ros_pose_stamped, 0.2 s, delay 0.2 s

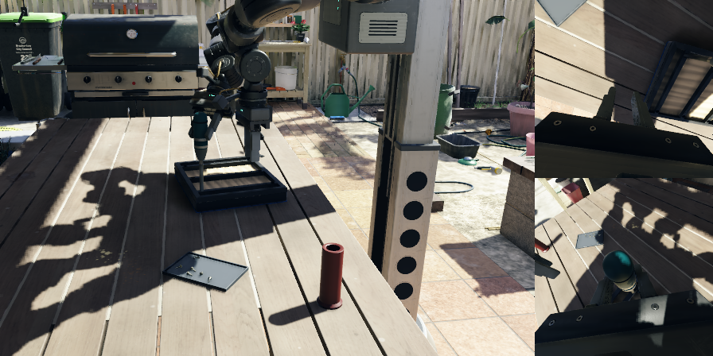R 490 153 198, 36 69 -63, 89 -45 1, 36. L 368 281 181, 0 0 -100, 25 -97 0, 28. Base. Camera 453 1439 543, -10 -93 -34, -99 10 2
right_pose: {position: {x: 0.4904, y: 0.1534, z: 0.1985}, orientation: {x: -0.768, y: -0.474, z: -0.368, w: 0.222}}
right_gripper: {position: 0.0363}
left_pose: {position: {x: 0.3678, y: 0.2808, z: 0.1813}, orientation: {x: 0.992, y: 0.126, z: -0.002, w: 0.000}}
left_gripper: {position: 0.0284}
base: {forward: 0.0000, left: 0.0000, turn_left: 0.000}

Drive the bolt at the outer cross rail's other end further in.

right_pose: {position: {x: 0.4893, y: 0.1534, z: 0.2022}, orientation: {x: -0.770, y: -0.469, z: -0.373, w: 0.219}}
right_gripper: {position: 0.0004}
left_pose: {position: {x: 0.3677, y: 0.2808, z: 0.1812}, orientation: {x: 0.992, y: 0.126, z: -0.002, w: 0.000}}
